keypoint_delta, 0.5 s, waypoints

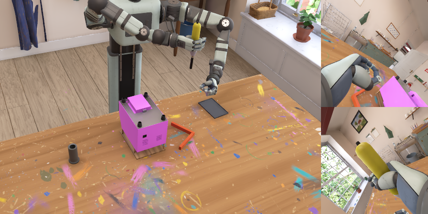R 239 736 1384, 94 -3 35, 35 0 -94, 0, tips 11 48 96, 17 37 103, 4 32 100, -10 37 100. L 263 997 1370, -83 -1 -56, -56 0 83, 0, tips 15 -34 90, 16 -44 91, 5 -38 53, -8 -36 47. Base. Camera 1218, 4 63 78, 100 -7 0

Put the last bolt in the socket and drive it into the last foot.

R500499500498501505501501496t504514492i498485492m500500500r501499500 L488506491506466496507466497t501496498i501505497m500500500r500500500 B500500500
